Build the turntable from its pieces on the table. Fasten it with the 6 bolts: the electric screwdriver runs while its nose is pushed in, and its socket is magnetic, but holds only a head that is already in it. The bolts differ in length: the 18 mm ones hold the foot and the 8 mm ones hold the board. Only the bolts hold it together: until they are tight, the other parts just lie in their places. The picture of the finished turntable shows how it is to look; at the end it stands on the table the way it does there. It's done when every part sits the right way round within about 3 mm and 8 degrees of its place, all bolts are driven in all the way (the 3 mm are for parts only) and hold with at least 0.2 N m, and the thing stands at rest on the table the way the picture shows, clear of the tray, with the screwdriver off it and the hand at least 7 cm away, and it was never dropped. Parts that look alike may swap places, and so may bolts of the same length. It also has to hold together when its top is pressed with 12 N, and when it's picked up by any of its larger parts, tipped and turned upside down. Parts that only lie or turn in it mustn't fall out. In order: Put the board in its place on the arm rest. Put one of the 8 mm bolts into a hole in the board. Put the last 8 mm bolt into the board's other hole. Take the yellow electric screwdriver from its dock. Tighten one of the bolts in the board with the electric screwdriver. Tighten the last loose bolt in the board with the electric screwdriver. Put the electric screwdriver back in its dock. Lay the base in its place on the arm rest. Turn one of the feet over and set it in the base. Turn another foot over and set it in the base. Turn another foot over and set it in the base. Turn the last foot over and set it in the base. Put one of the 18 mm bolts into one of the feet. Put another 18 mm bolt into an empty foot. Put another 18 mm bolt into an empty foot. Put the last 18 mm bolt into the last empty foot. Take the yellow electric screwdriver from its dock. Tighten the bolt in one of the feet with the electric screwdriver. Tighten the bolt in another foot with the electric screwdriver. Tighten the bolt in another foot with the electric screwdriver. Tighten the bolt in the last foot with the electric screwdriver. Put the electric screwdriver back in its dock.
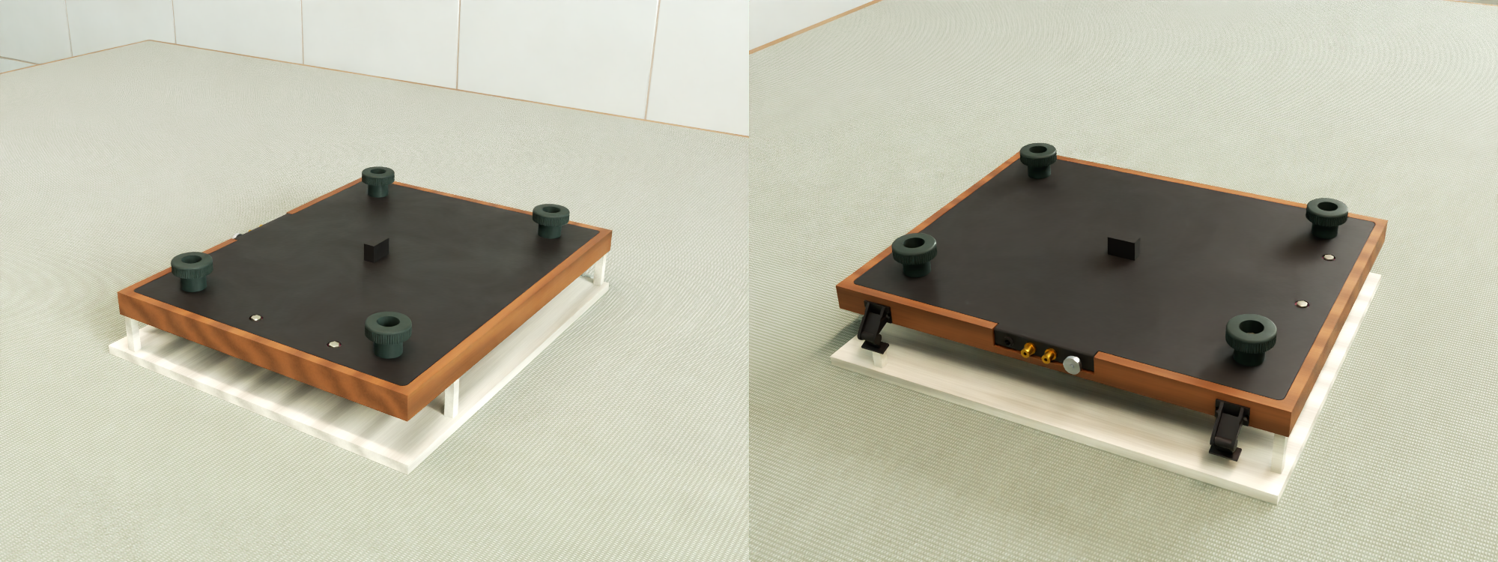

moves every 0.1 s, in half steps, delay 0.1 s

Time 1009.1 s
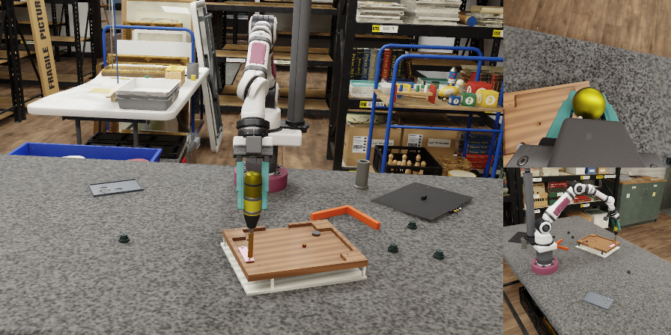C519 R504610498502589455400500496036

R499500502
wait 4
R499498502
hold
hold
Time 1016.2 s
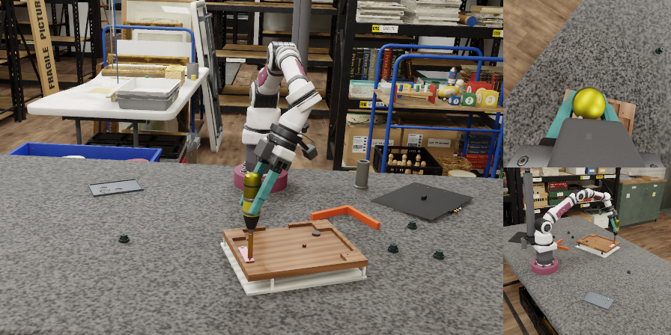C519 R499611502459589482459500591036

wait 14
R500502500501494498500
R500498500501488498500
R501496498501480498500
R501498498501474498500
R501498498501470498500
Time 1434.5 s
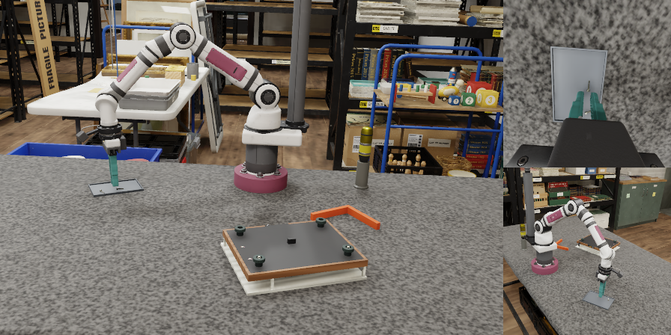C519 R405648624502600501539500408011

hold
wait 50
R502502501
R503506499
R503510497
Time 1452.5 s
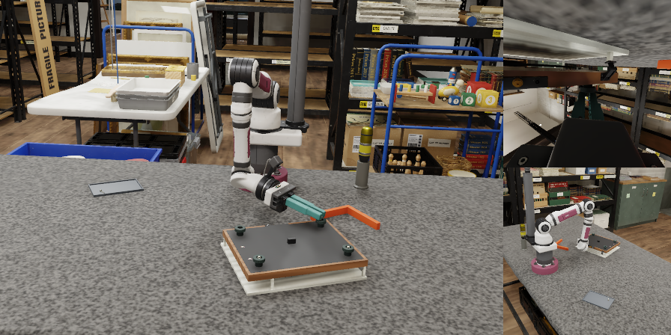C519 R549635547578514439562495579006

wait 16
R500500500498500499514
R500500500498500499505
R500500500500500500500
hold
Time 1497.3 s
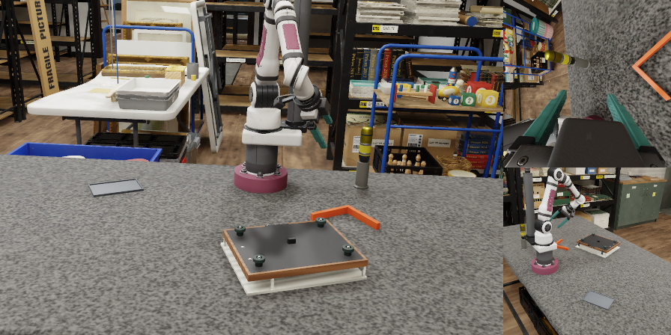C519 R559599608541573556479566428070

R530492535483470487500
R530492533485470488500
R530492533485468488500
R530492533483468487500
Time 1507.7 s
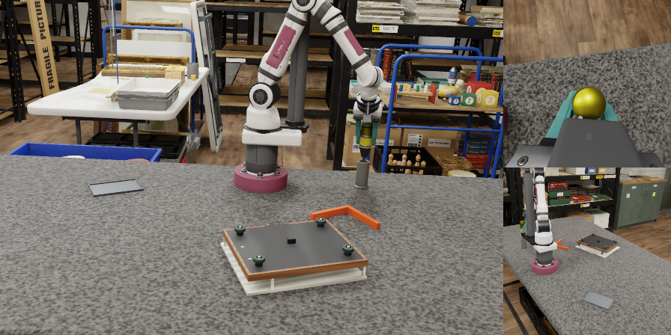C519 R596614653514590542595500469036

R498422499
R496434481499504502500
R500500500500500500500
hold
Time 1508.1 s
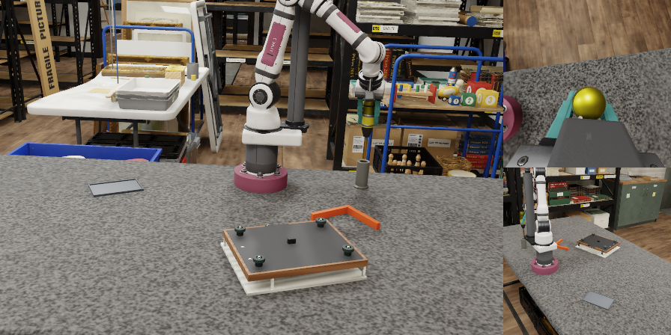C519 R595598651514590541595500468036

hold
hold
hold
R500496500
hold
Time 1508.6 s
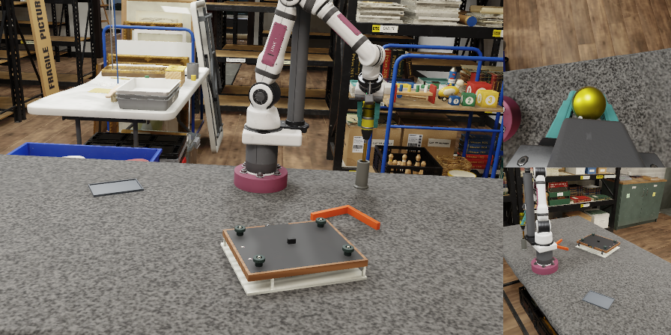C519 R595602653514590542595499469036

R500492500
R501484498
R498470478499504502500
R492460454499512502500
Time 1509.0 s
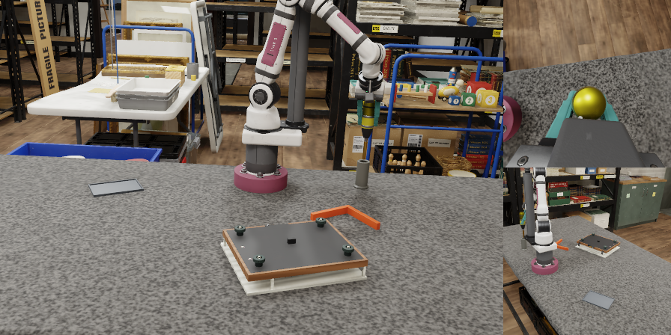C519 R595600653514590542595499469036

R488470431499518502500
R484484413497522503500
R479494402494524504500
R477496402494524504500
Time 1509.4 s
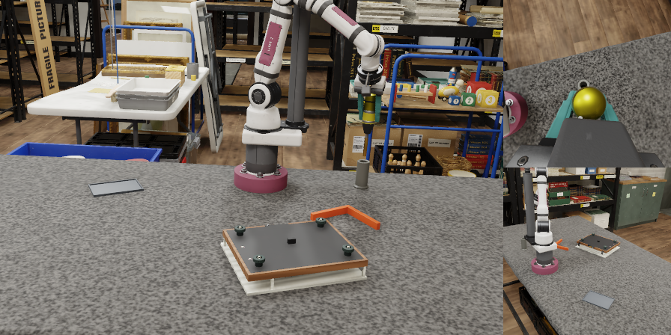C519 R593594638518590539591501458036

R475496403495526502500
R473496402495526502500
R470496403497526503500
R468496404497526501500
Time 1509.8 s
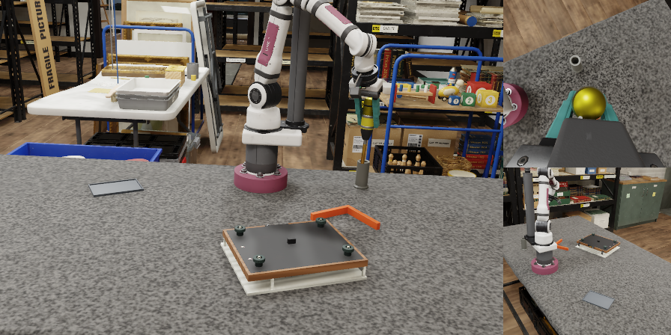C519 R588593617523591533581501441036

R466498404496528500500
R465502406496528500500
R462504409497528501500
R459506410498528499500
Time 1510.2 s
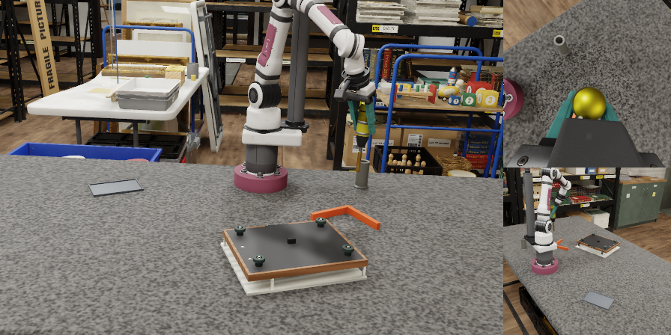C519 R581593596529592527568500426036

R457508411498528499500
R454510412498528499500
R451512415501528498500
R446512417501528498500
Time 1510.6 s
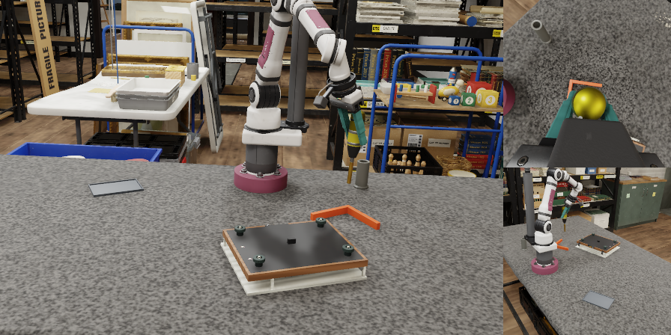C519 R572595576535592520551499414036

R442514416501528498500
R444516417501528496500
R447518424500526496500
R455522438499522497500
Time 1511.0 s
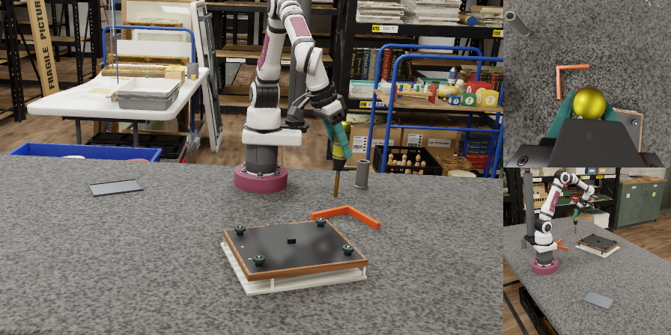C519 R561598558541590514532500405036

R472528461500516500500
R487530482500508500500
R496520494
hold
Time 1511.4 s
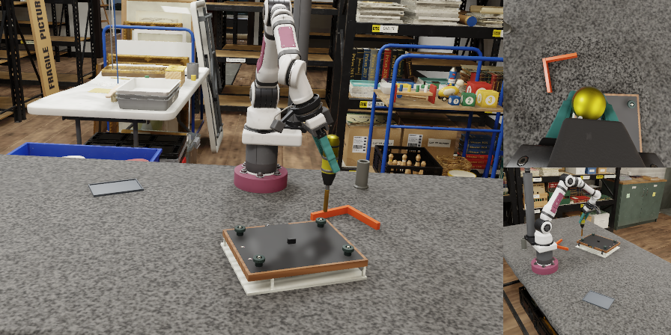C519 R555604549544589510521500402036

hold
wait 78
R498500499
R496502500
R496502500
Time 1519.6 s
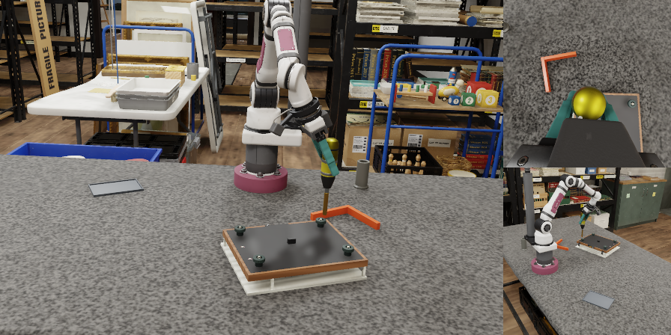C519 R554605549544589510521500402036

R496502499
R494504498
R494502498
R494502498499500502500
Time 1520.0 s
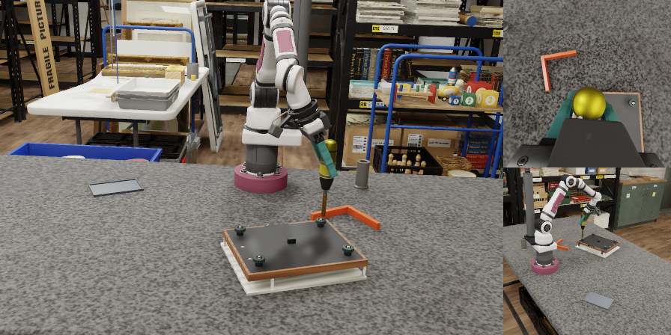C519 R553606548544589510521500402036

R494502498
R496502499
hold
hold
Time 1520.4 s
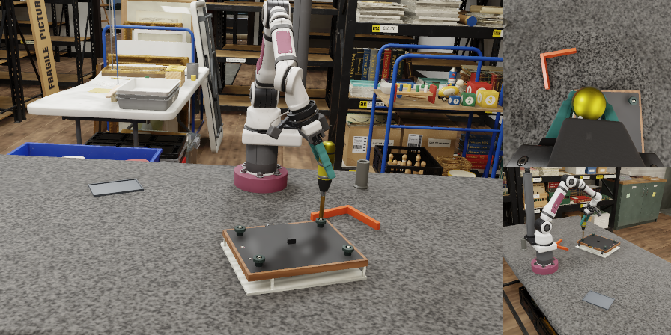C519 R552607548543590509521500402036

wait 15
R499498497
R499498497501500498500
hold
hold
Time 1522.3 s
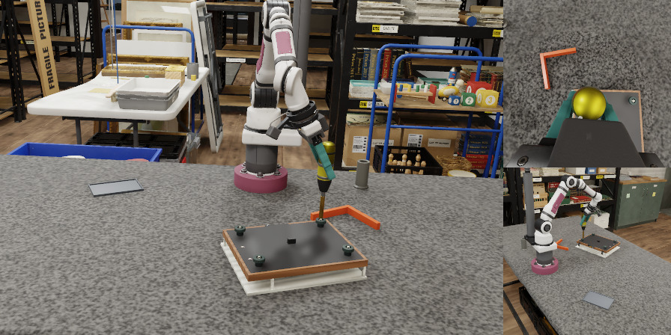C519 R552607548543590510521500402036

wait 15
R498500499
R498502499
R500502500
R500502500
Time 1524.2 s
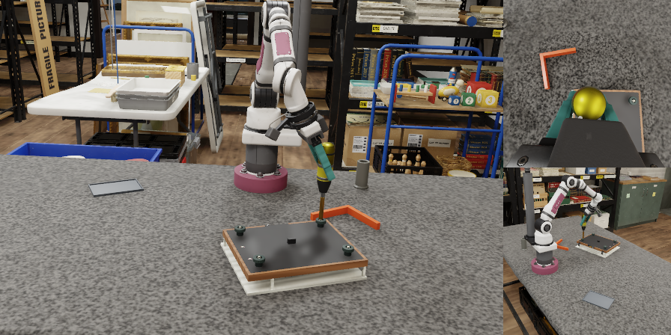C519 R552607548544590510521500402036

R500502500
hold
R500502500
R500502500
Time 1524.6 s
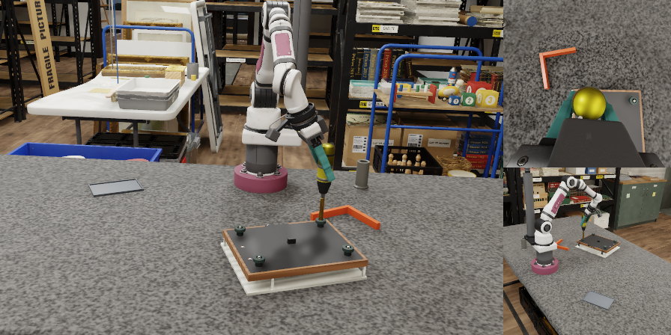C519 R552608548544589510521500402036

hold
hold
hold
hold
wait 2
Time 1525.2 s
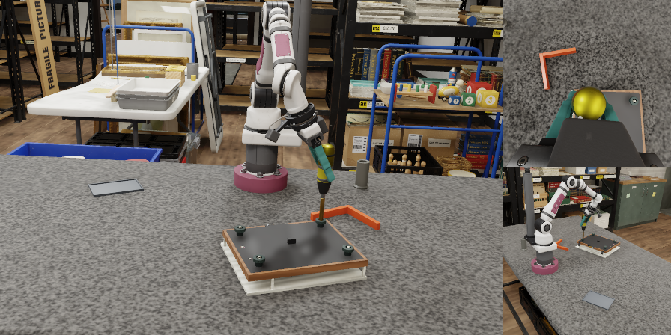C519 R552608548544589510521500402036

hold
hold
hold
hold
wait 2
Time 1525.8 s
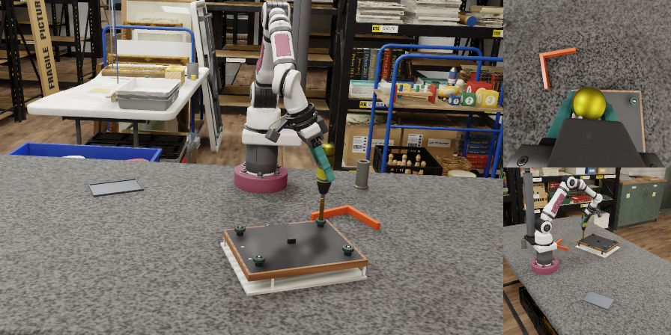C519 R552608548544589510521500402036

hold
hold
hold
hold
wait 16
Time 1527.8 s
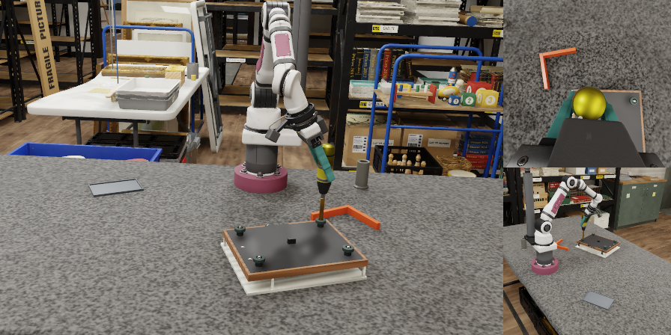C519 R552608548544589510521500402036

hold
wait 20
R502502501
R502504501
R502506501
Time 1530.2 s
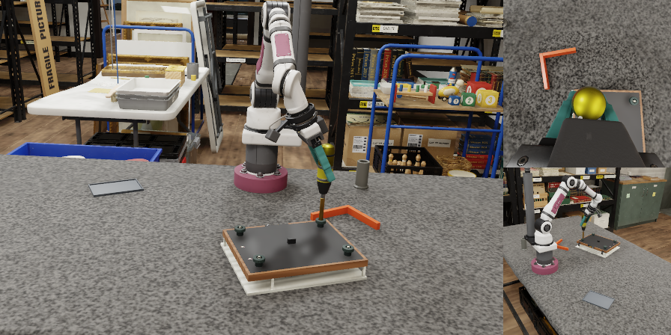C519 R552608548544589510521500402036

R500508500
R500508500
R500508500
hold
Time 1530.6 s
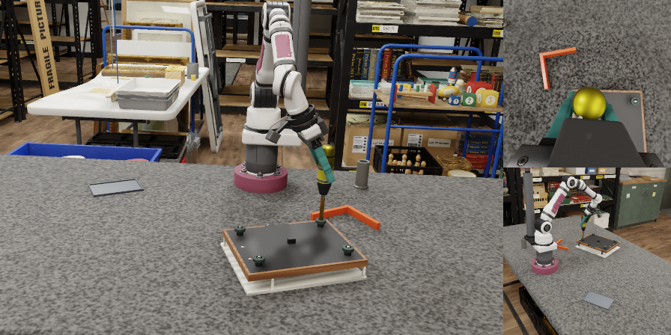C519 R552609548544589510521501402036

hold
hold
hold
hold
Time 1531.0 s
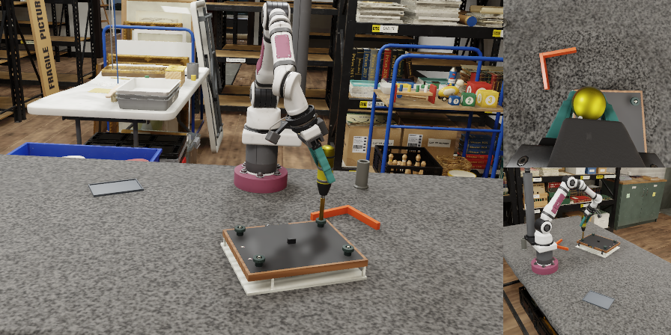C519 R552609548544589510521501402036

hold
hold
hold
hold
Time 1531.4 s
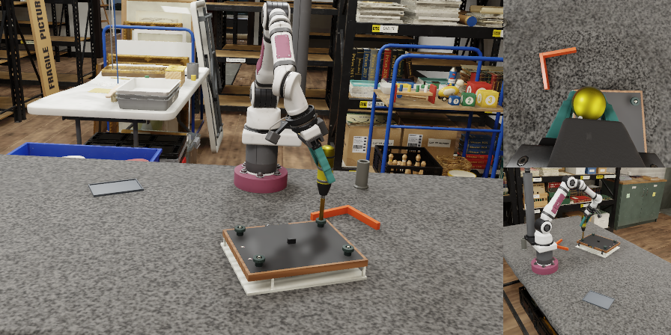C519 R552609548544589510521501402036

hold
hold
hold
hold
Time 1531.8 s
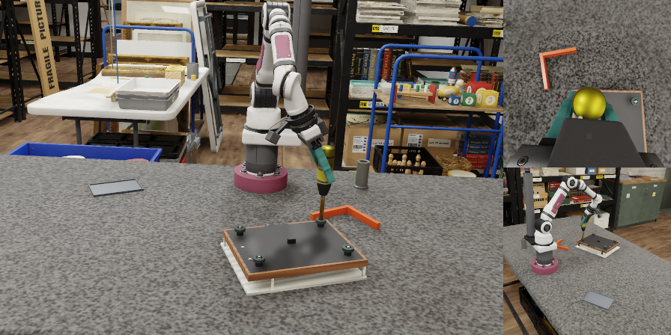C519 R552609548544589510521501402036

hold
hold
hold
R500504500
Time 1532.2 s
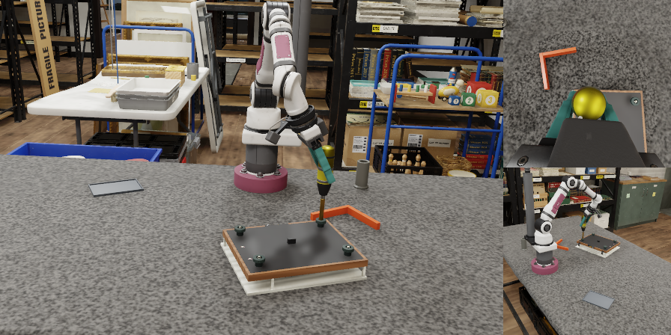C519 R552609548544589510521501402036

R499506502
hold
hold
R500504500
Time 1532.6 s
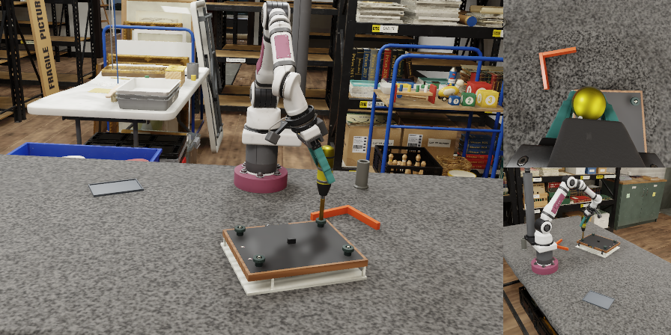C519 R552609548544589510521500402036

hold
hold
hold
hold
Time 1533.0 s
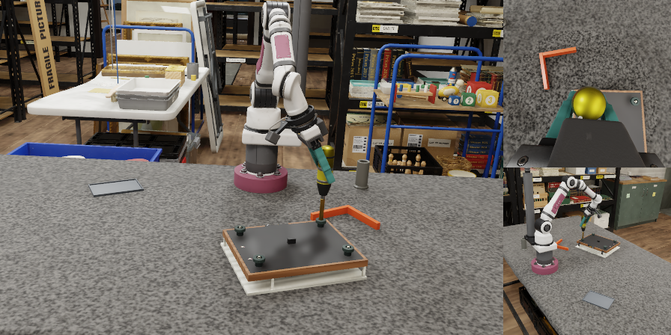C519 R552609548544589510521500402036

hold
hold
hold
hold
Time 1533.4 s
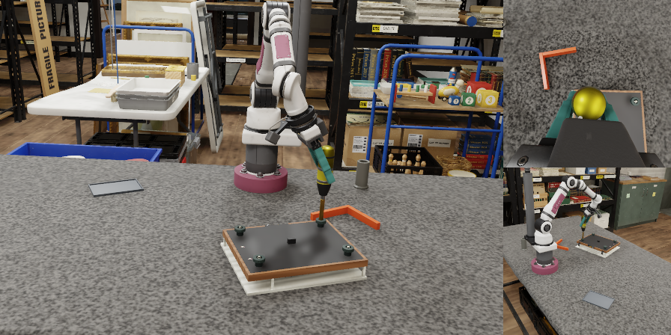C519 R552609548544589510521500402036

hold
hold
hold
R500504500
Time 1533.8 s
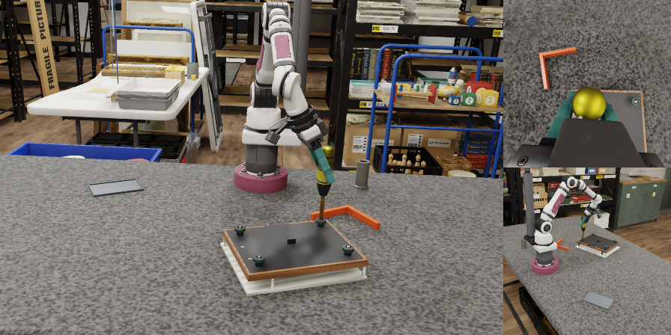C519 R552609548544589510521500402036

R500506500
R500508500
R500508500
hold
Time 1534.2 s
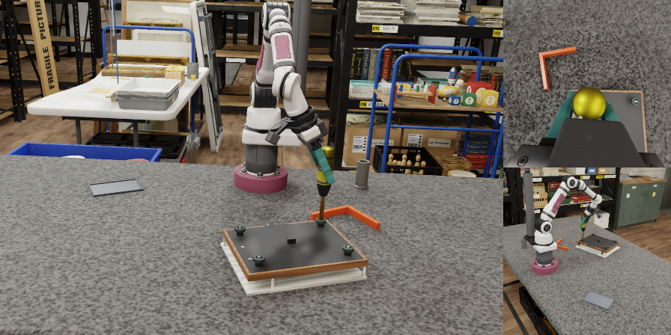C519 R552610548544589510521500402036

R500506500
hold
R500506500
hold
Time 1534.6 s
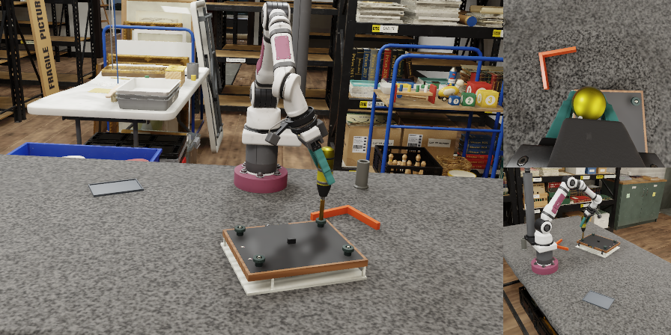C519 R552610548544589510521500402036

R500506500
hold
R500506500
hold
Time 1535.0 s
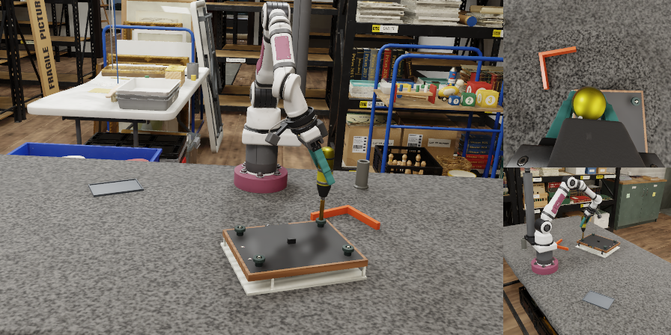C519 R552610548544589510521500402036

hold
R502506501
hold
R500506500
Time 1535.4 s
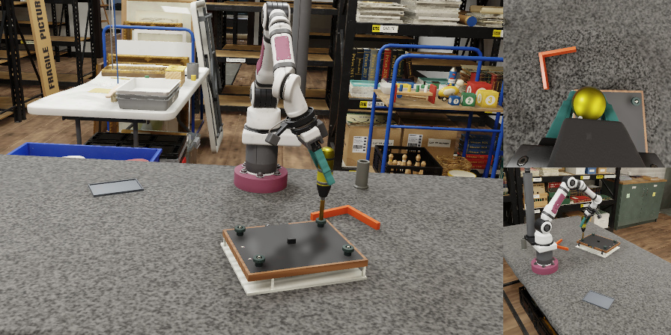C519 R552610548544589510521500402036

hold
hold
R500506500
hold
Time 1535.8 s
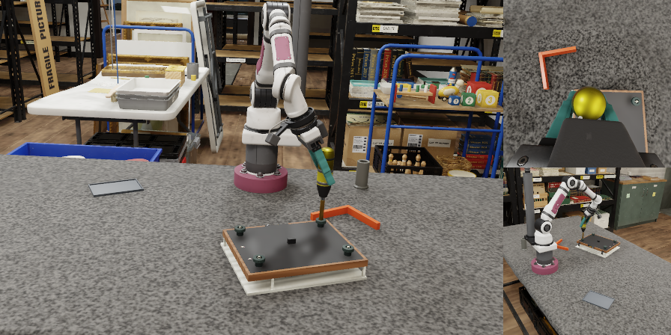C519 R552610548544589510521500402036

hold
R500506500
hold
hold
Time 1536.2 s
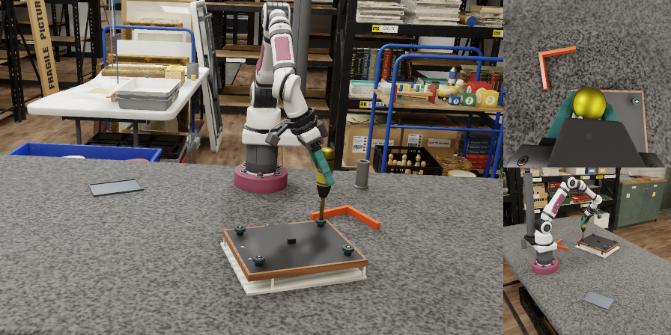C519 R552610548544589510521501402036

hold
R500506500
hold
R501506498
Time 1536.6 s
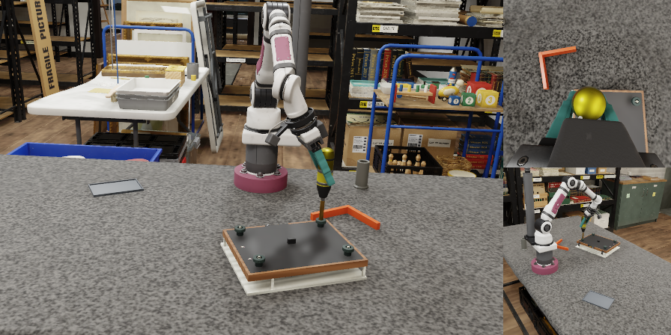C519 R552610548544589510521501402036

hold
hold
hold
R501506498
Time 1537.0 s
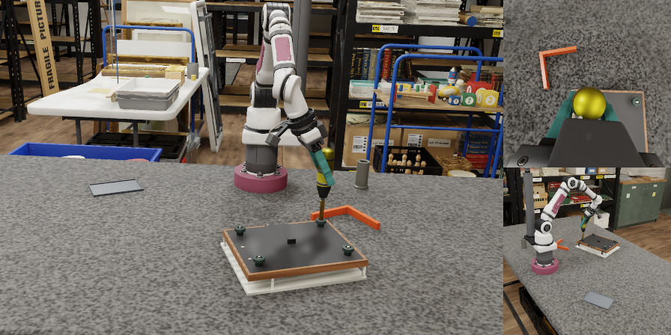C519 R552611548544589511522501403036

hold
hold
hold
R502508501
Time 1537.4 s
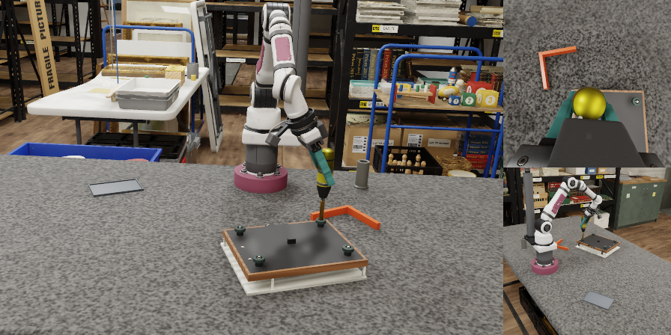C519 R552611548544589510521501402036

hold
hold
hold
hold
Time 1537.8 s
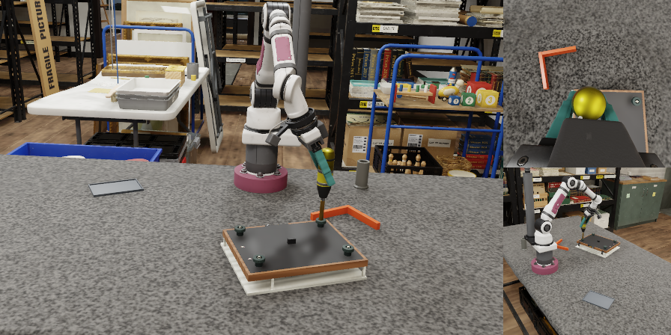C519 R552611548543589510521501402036

hold
hold
hold
hold
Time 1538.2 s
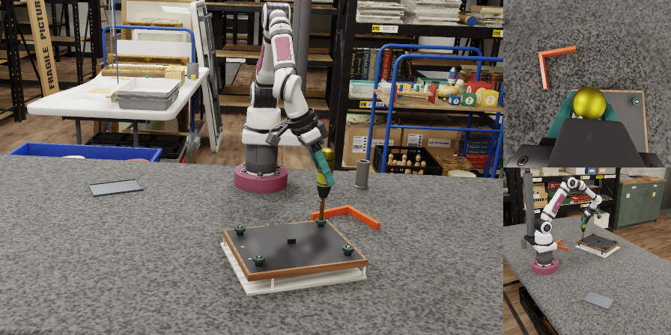C519 R552611548543589510521501402036

hold
hold
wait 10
R500506500
R500502500498496499500
